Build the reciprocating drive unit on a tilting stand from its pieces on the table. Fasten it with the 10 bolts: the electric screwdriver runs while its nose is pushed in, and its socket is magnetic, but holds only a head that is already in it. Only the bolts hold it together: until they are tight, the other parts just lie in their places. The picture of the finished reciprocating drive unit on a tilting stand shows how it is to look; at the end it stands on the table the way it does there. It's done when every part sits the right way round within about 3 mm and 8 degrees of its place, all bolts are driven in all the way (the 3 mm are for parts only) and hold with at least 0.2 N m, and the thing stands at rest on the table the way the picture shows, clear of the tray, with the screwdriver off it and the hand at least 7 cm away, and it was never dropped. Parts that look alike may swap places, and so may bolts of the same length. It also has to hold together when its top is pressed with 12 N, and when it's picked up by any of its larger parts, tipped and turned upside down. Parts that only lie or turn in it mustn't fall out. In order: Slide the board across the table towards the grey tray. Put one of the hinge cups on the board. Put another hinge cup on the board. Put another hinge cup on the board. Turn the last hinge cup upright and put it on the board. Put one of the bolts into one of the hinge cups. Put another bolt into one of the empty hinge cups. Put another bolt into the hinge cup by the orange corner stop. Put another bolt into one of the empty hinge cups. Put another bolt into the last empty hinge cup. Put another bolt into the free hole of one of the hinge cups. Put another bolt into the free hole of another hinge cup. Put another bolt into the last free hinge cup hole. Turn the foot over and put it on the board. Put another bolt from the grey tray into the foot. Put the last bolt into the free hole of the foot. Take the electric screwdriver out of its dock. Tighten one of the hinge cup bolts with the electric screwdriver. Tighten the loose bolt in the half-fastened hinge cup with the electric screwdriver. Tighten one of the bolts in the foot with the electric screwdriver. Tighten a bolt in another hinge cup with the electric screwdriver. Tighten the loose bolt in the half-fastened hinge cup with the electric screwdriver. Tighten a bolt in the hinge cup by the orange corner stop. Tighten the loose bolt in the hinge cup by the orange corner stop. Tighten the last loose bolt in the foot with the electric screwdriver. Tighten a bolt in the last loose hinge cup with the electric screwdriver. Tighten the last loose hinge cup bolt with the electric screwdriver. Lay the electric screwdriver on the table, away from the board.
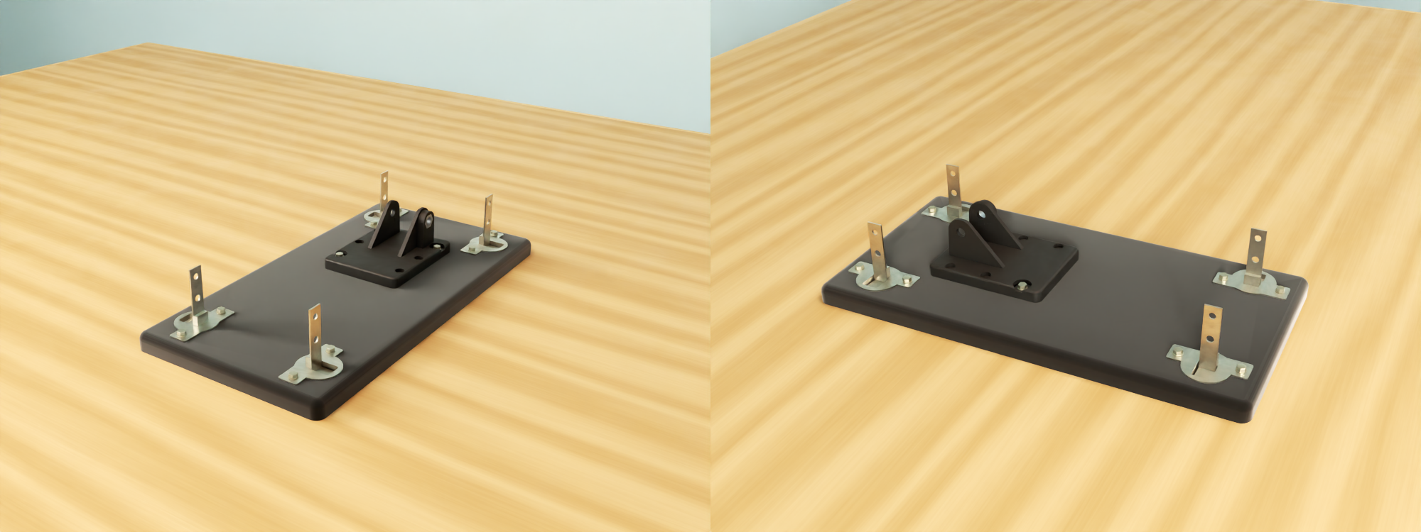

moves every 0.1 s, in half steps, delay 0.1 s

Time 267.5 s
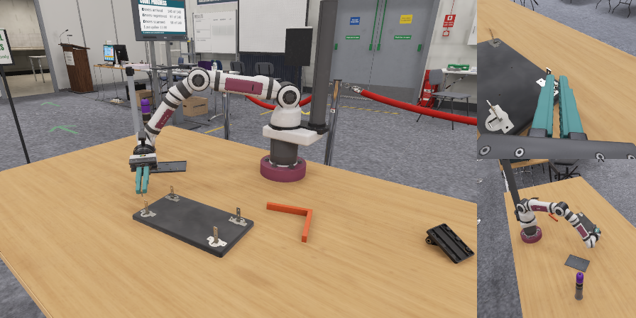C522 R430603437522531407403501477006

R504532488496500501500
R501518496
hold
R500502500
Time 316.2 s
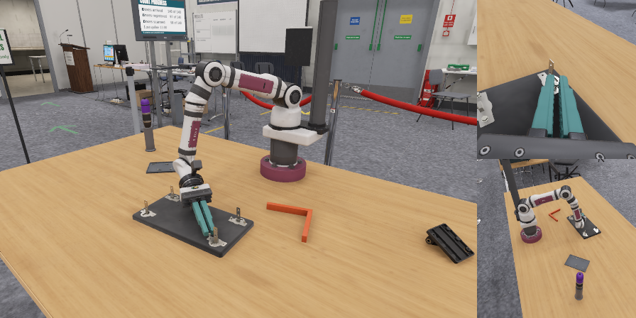C522 R482610402539533414409498458006

R500498500500500500500
hold
hold
R502502500
R502504500
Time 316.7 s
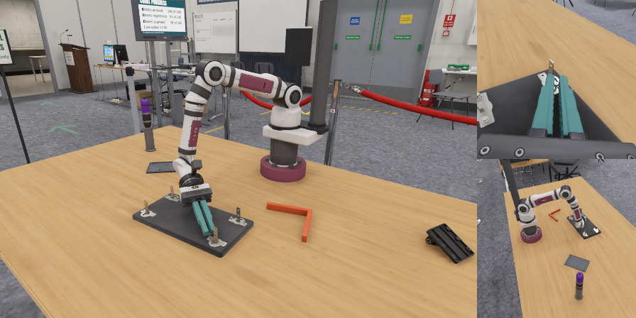C522 R482610402539533414409498458006

R500504500
R500504500
hold
hold
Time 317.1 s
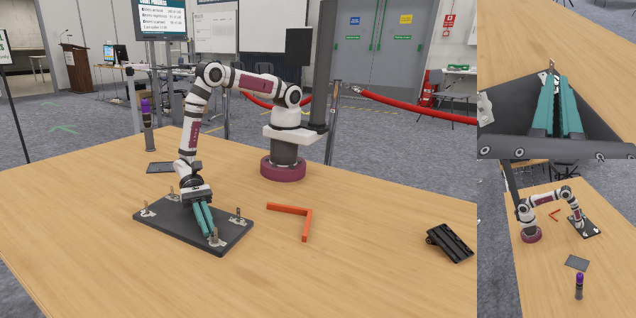C522 R483611402539533414409498458006

hold
hold
hold
hold
hold
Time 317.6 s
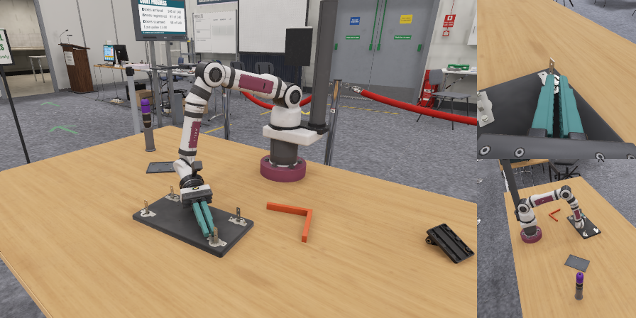C522 R483611402539533414409498458006

hold
hold
hold
hold
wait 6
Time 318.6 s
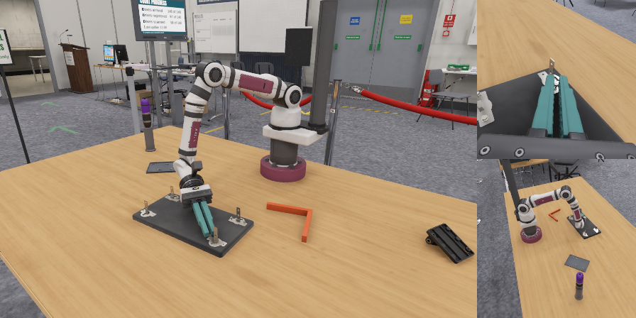C522 R483611402539533414409498458006

hold
hold
R500502500
R500504500
R500506500
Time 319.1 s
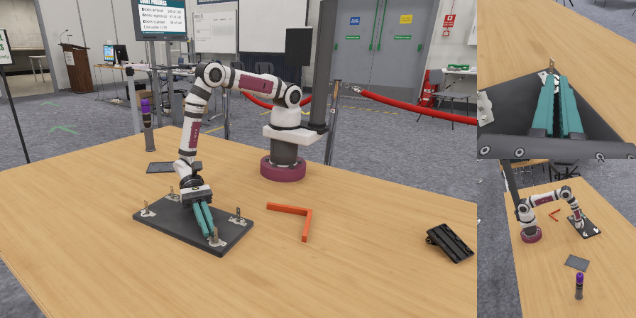C522 R483611402539533414409498458006

R500506500
R500504500
hold
R500502500
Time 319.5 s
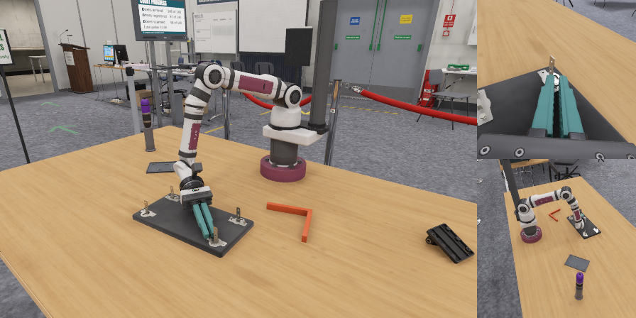C522 R483612402539533414409498458006

hold
hold
hold
hold
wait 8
